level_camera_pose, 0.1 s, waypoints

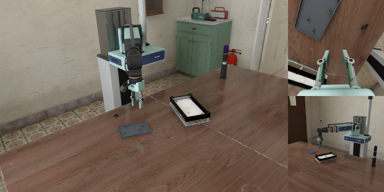R -62 577 1074, 1 100 0, -77 1 63, 36. Base. Camera 658, -2 44 90, 100 5 0
R485644519501600500423501563036 B500500500

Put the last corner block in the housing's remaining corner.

R474647520500600500412500548036
